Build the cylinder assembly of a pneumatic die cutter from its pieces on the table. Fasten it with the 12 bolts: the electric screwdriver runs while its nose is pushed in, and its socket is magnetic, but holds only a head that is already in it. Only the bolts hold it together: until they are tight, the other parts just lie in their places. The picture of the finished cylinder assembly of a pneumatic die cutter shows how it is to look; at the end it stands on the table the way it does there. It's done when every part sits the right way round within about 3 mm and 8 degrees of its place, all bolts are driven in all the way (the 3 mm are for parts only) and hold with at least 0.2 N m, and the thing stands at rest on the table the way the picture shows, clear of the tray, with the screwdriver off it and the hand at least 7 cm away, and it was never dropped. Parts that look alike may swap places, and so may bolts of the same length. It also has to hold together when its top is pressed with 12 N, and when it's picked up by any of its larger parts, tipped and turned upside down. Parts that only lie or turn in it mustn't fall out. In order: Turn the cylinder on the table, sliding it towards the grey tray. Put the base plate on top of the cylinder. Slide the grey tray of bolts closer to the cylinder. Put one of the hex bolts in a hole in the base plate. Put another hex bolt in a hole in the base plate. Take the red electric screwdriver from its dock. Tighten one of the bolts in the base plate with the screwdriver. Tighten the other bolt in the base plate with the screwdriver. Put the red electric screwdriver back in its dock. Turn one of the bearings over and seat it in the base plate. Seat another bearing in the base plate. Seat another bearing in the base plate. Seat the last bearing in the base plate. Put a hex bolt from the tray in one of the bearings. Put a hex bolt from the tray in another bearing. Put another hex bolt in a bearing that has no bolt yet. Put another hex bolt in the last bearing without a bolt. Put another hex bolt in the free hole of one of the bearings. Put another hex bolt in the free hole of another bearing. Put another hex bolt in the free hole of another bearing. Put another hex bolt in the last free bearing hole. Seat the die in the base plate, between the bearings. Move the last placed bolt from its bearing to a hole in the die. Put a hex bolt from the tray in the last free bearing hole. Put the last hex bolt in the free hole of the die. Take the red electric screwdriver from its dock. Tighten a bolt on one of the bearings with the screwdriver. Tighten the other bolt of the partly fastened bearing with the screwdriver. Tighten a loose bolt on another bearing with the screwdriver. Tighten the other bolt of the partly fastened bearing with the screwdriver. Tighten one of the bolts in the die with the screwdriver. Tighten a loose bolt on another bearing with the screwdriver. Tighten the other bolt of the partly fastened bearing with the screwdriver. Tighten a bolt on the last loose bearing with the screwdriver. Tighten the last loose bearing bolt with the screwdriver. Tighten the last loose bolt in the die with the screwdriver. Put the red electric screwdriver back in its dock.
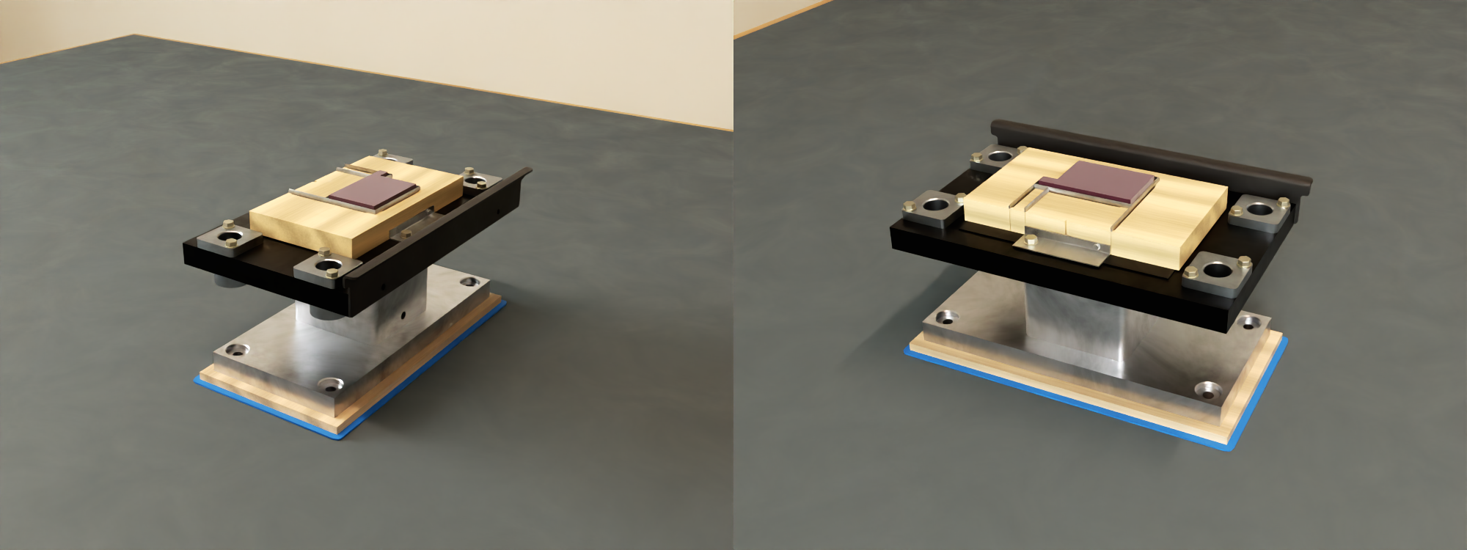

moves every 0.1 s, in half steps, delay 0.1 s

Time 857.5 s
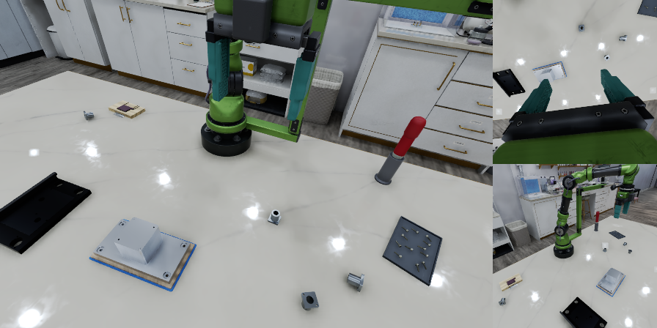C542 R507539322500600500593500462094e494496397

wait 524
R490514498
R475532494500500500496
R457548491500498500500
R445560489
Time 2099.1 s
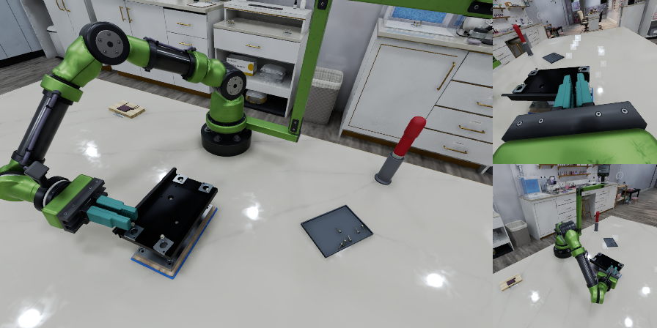C542 R454598314597516480480499402012e434539374

hold
hold
hold
hold
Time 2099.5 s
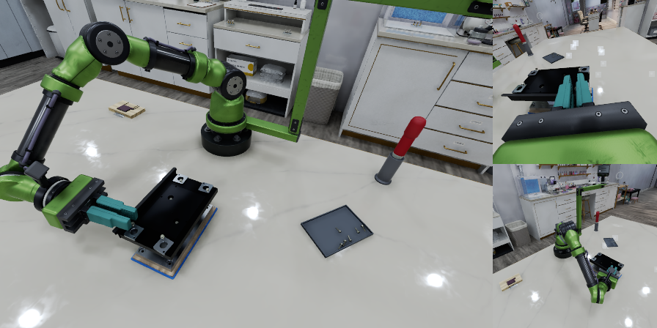C542 R454598314597516480480499402012e434539374

hold
hold
hold
hold
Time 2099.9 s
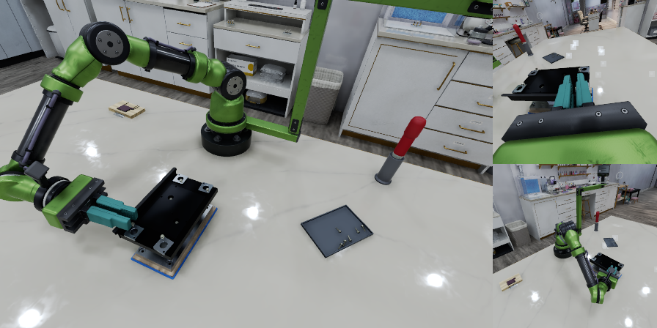C542 R454598314597516480480499402012e434539374

hold
hold
hold
hold
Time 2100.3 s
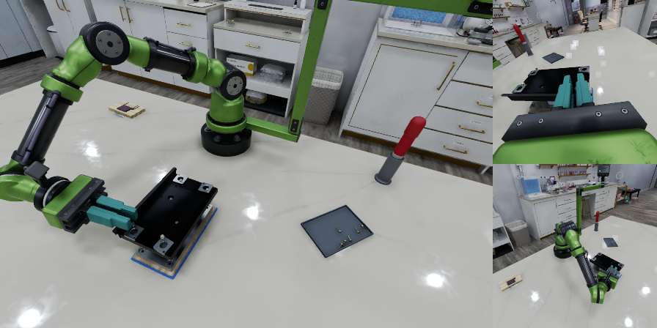C542 R454598314597516480480499402012e434539374

hold
hold
hold
hold
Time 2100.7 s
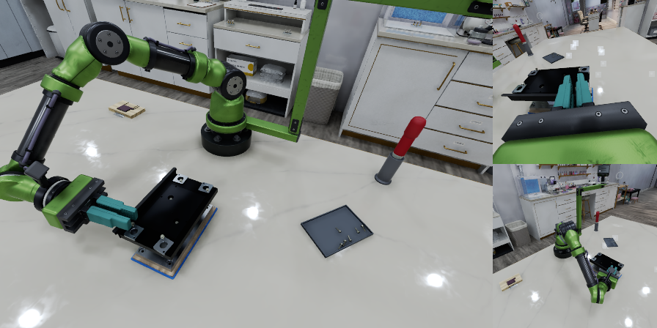C542 R454598314597516480480499402012e434539374

hold
hold
hold
hold
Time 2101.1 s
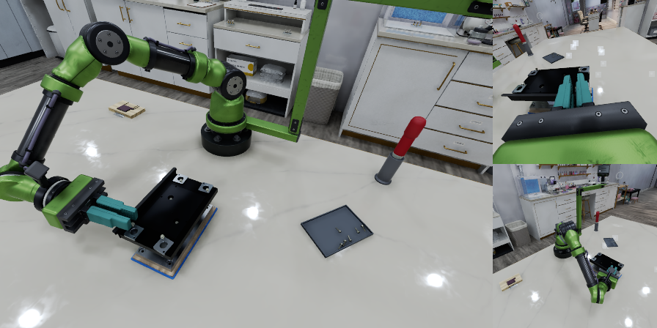C542 R454598314597516480480499402012e434539374

hold
hold
hold
hold
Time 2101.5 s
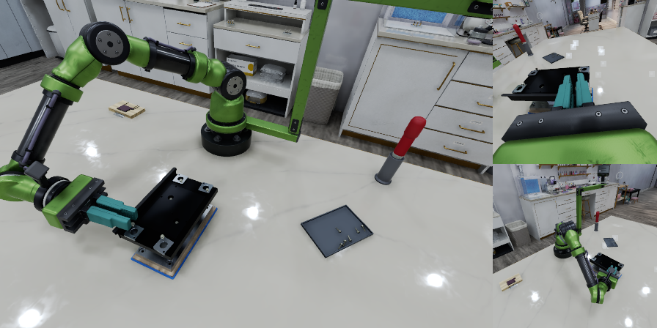C542 R454598314597516480480499402012e434539374

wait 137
R491484503
R481464503
R489460506495492503500
R511468508486482510500
R527482509480476513500
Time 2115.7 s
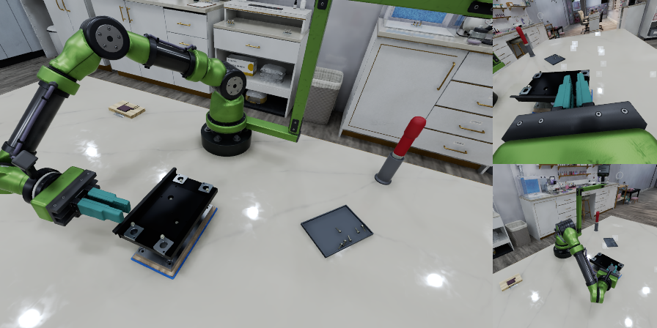C542 R452592315597516482482497402012e434537376

R537492510478472512500
R539496511477472514500
R539498511479472515500
R539498509480472513500
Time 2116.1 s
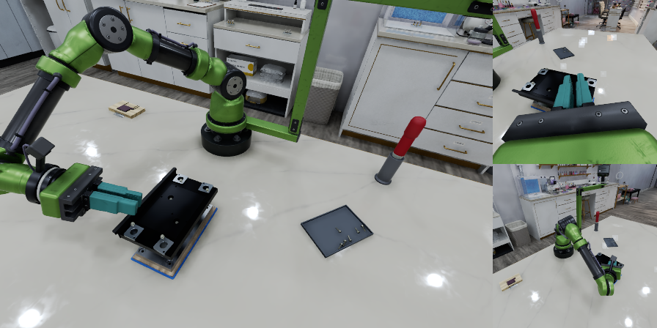C542 R459589317597525498502480402012e437533375

R537500506478472512500
R537500506478472512500
R537498508478472512506
R535498508478472510500
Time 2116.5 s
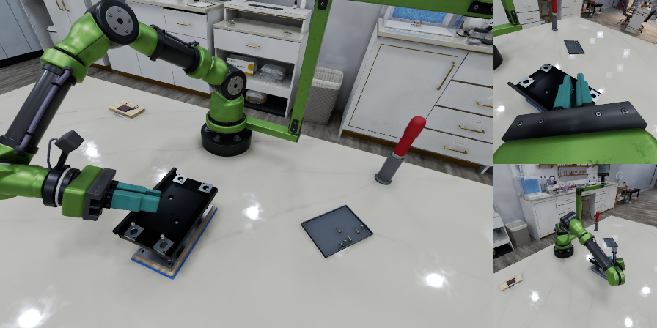C542 R466589319593534511523468408012e441530373

R537500508478470508500
R537502506478470508500
R535502506479470506500
R534502506479470506500
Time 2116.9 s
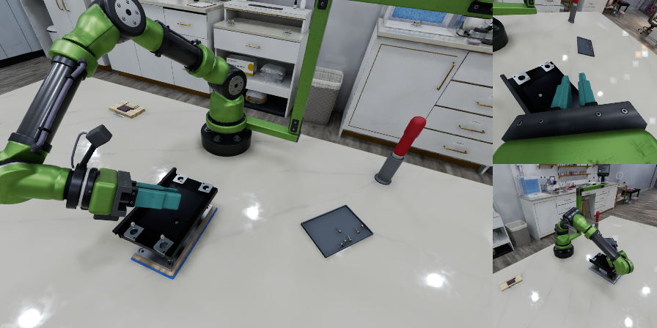C542 R475589321587544525544456422018e445527372

R533502508479470506500
R535502506477470504500
R534504504479470505500
R534504504479468505500
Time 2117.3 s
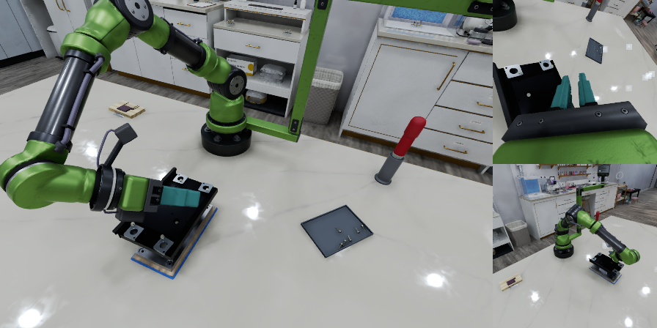C542 R483590322576554536564446446018e449524370

R534504506479468503500
R533506508479468503500
R533506508479468503500
R533504508482468501500
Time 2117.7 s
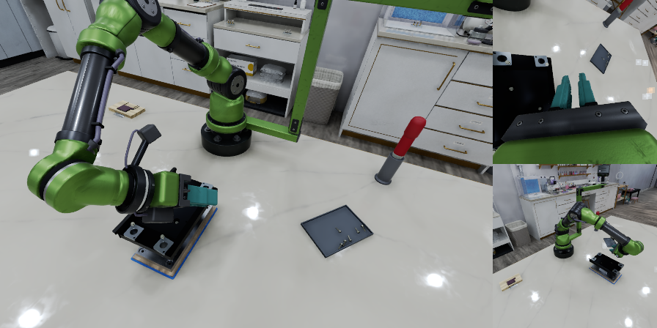C542 R491591323565562544576441472018e454522369

R532504505482468501500
R530506503480468501500
R530506503480468501500
R530506505482468499500
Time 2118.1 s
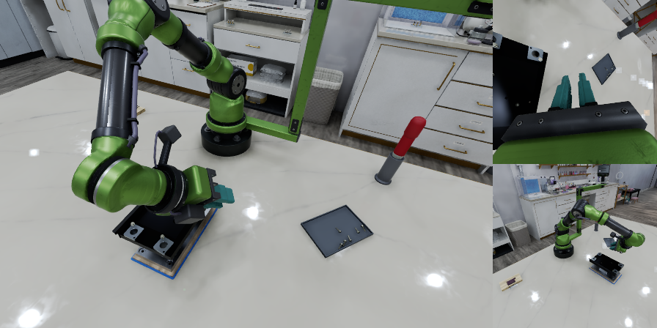C542 R497592325553569549580439500018e458521367

R529506507484468499500
R532508505482468499500
R532508501482466499500
R532506501484466499500
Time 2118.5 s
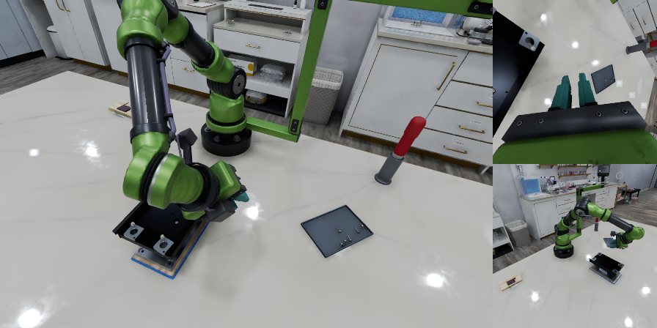C542 R504593326541576551576441528018e462519366

R530508501484466497500
R530508503484466497500e511502494
R530506503484466497500
R530504503484466497500
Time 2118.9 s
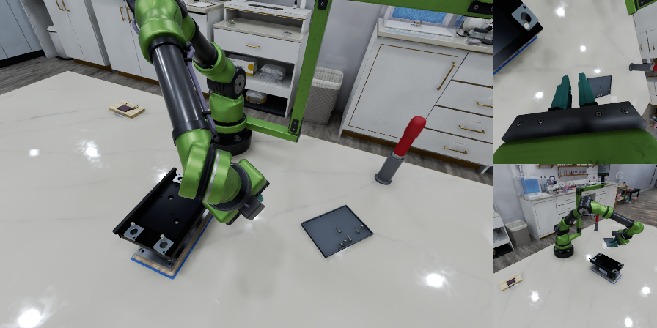C542 R511595326529582550564445553018e466519364

R532504503484466497500
R532506503486466498500
R532508503487466496500
R528508501487466496500
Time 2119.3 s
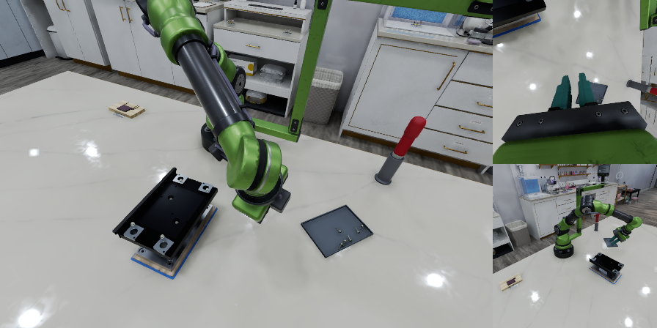C542 R517596327519586547549450572018e471519363

R528506501487466496500
R532506501486464498500
R532506501486464498500
R532508501487464496500
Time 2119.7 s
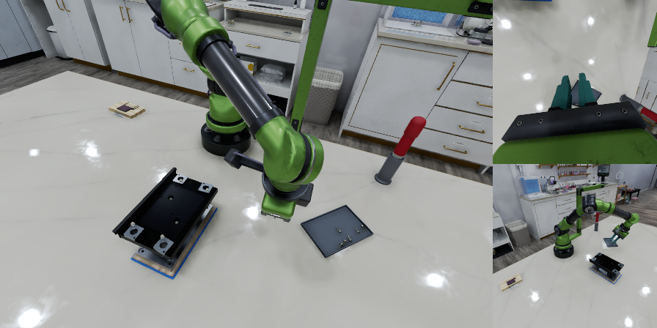C542 R524598327508591541523458588018e475518362

R532508503489466496500
R532508503489466496500
R530508501489464496500
R531508499489464496500
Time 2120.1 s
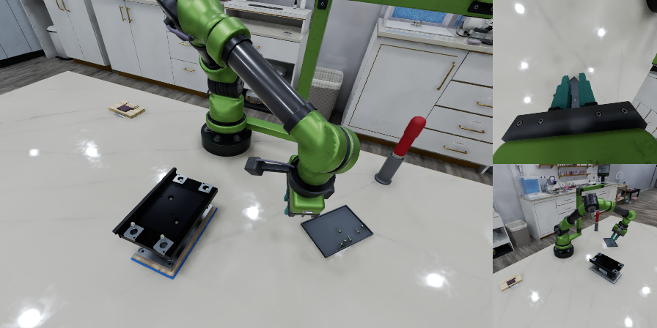C542 R531599328502594535501465594018e480518361

R531510499489464496500
R533508499489464496500
R531506499489464496500e515506493
R531504499489464496500
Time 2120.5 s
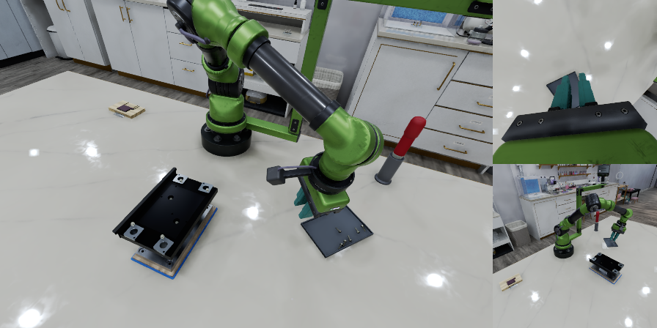C542 R538601328496597525470475592018e484519360

R533506499490464496500
R533508499490464498500
R533508498490466498500
R533508498490464496500
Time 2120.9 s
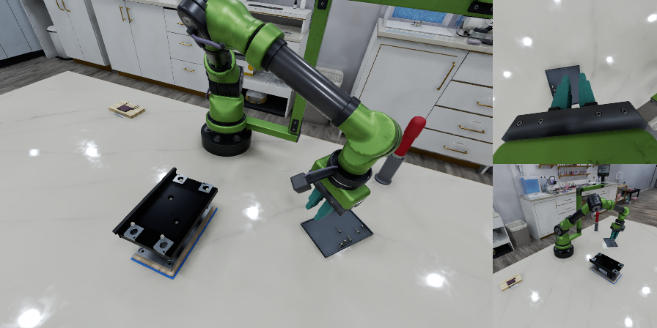C542 R545603328492598516445483582018e488520358

R531508499490464496500
R531510499490464496500
R533512499489464496500
R532510501490464496500
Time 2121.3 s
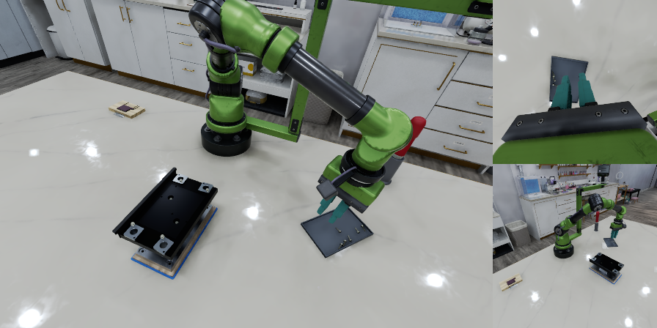C542 R552605327492599506425489565018e492521357

R530508501490464498500
R532510501490464498500e514510492
R533514499490464498500
R533514499490464496500
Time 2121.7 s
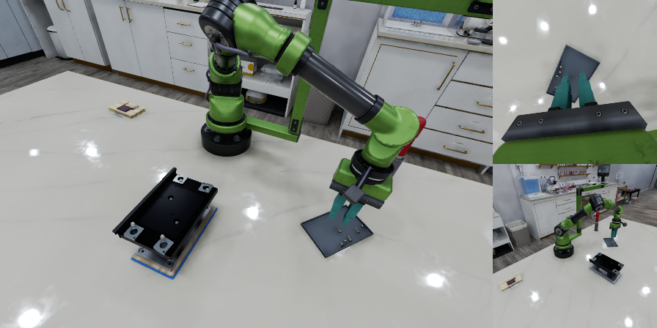C542 R559607327493600497409495542018e496522357

R533514499490464496500
R533512499490464498500
R532512501492464499500
R533512499492464499500
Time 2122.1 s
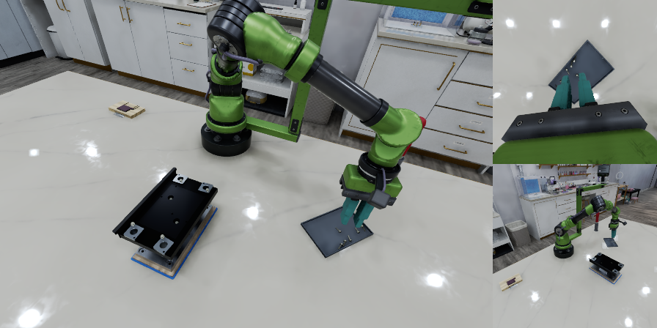C542 R566610327497599488401499516018e499524356

R533512499490464498500
R529516499490466498500
R526526500492470499500
R518530501496482497500
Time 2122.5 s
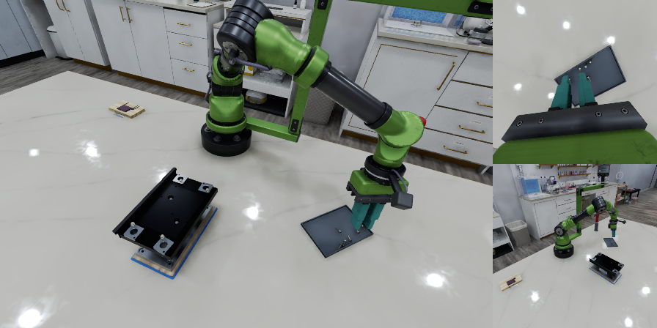C542 R573613327502598481401500489018e503526355

R510528502498492498500
R504520501
R500512500
hold
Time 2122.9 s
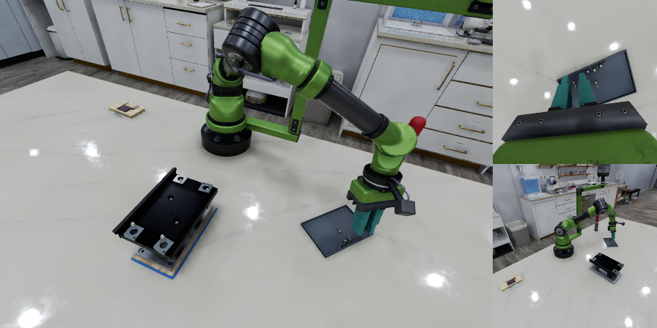C542 R576619327505598480402500480018e505529353

R500502500
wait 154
R500500500500500500493
R502506500
R504516499e506514491
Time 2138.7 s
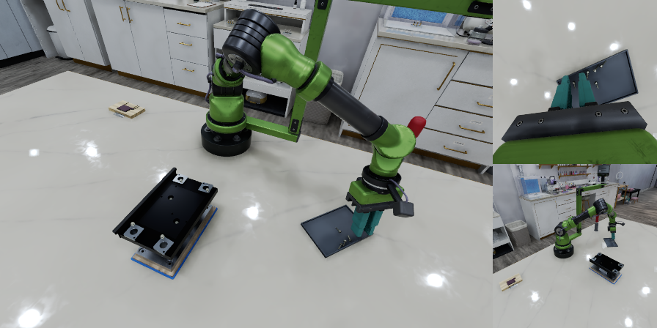C542 R576620327505598480402501480018e505529353

R505518497
R505514497
R502508498
R502506500
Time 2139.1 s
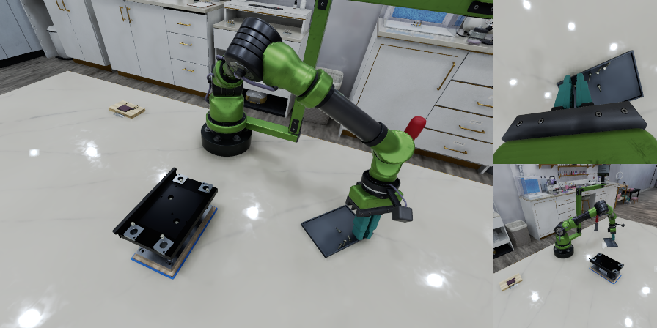C542 R577623327505598480402501480011e506531352

R500504500
hold
R498500500500500502489
hold
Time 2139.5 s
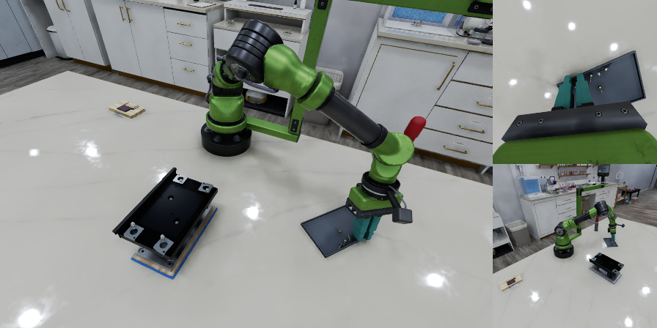C542 R577624327505598480402501480011e506532351

hold
hold
hold
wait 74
R500490502
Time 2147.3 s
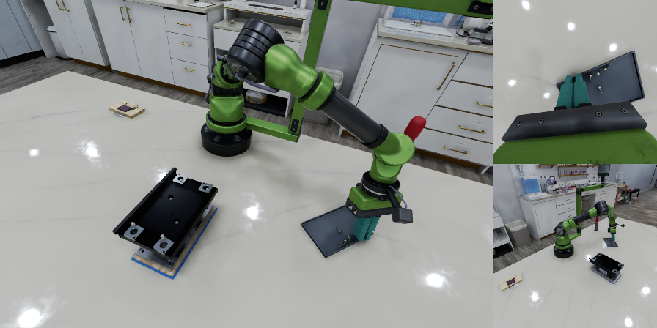C542 R577624327504598480402500480006e507532351

R499470506
R488456500497504506500
R468456486492514513500
R452464473488520520500
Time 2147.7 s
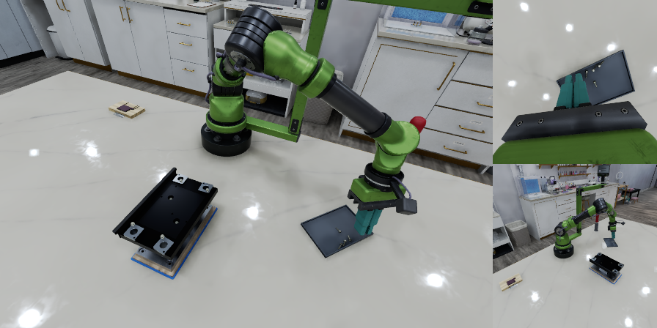C542 R576618327502598479402498481006e506528354

R445476464486522524500
R444484462484524524500e514490513
R443488464482524523500
R439488463482524521500
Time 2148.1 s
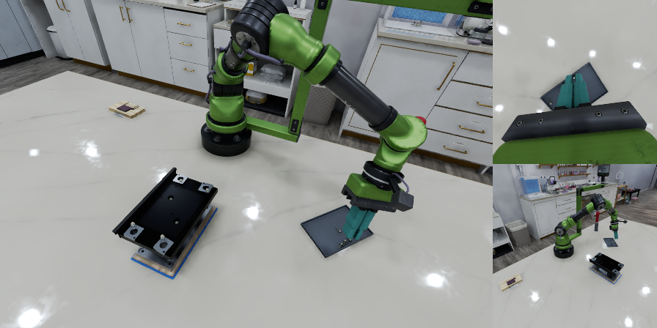C542 R563612319480593469402479501006e508523358

R435484463480522521500
R431482462480522521500
R433484466478522521500
R430486468478522521500
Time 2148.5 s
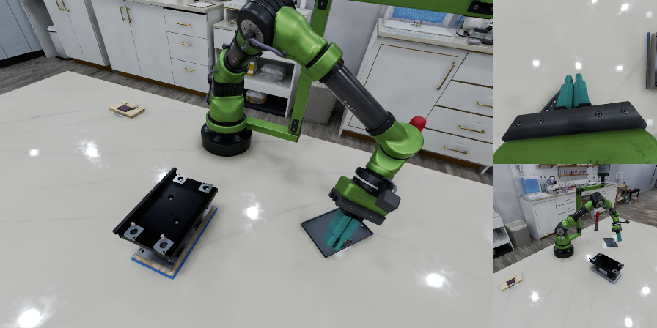C542 R548608311460583461408466522006e510521360

R430484472478520521500
R431482474477520518500
R431482476475520518500e500498502
R429484478473518518500
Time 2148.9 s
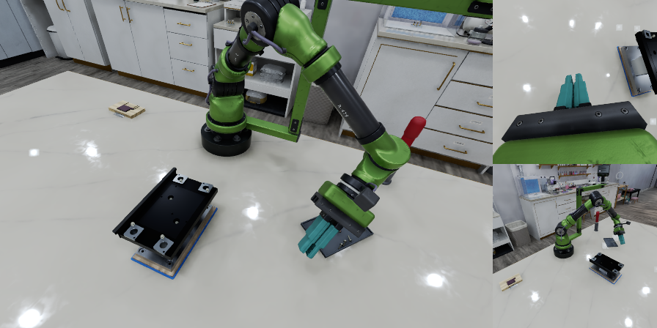C542 R533605305443569455419459542006e512520362

R424486481473518518500
R422484483473518516500
R420484482471516515500
R420482484471514515500
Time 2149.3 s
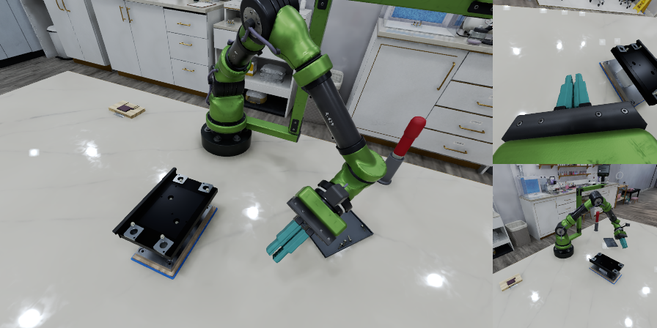C542 R516601301429551452431461561006e511519362

R422482491471514515500e492502497
R423482497469514515500
R423482501469512515500
R422482503469510515500
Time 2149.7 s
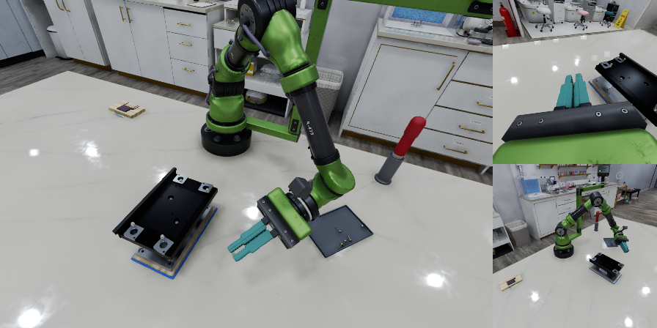C542 R499597299419531450442469575006e510520362

R420482505467508513500
R422482507467508513500
R424482507467508513500e488510488
R432486509467506513500
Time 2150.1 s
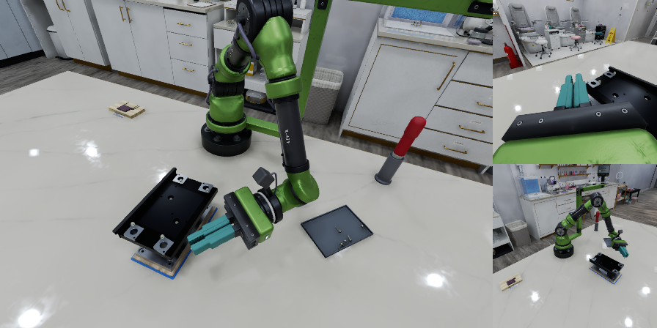C542 R482593300414510450449484585006e509520361

R442496508472504511500
R460506507481502507500
R481514505491502503500
R496516501
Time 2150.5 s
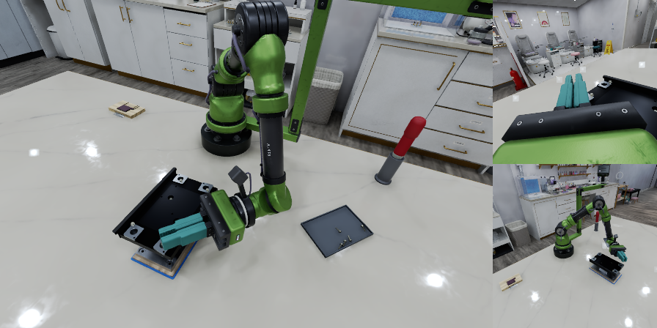C542 R472593302413496452452496588006e508524357

R502512500
R502508500500500500500
hold
hold
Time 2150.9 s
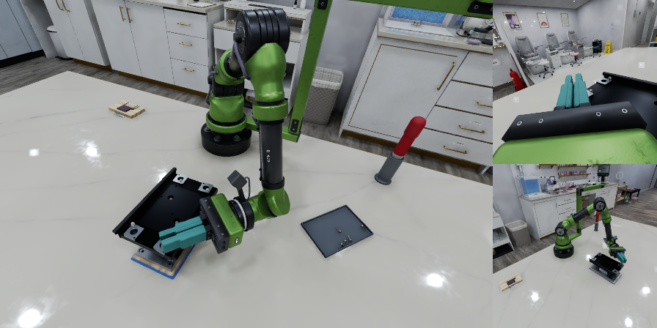C542 R471596302412495452452496588006e509526356

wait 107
R500502500
R500504500
hold
R500502500
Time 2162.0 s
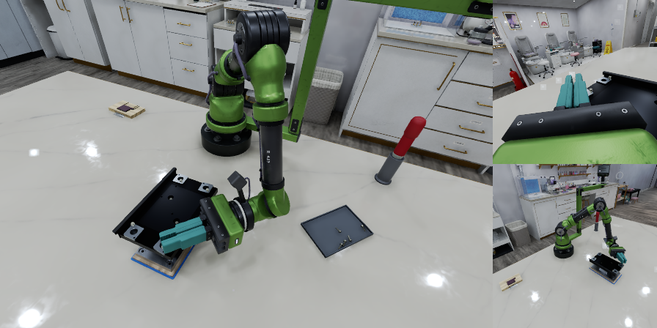C542 R471596302412495452452496588006e509527355

R500504500
R500506500
R500506500
R500500500
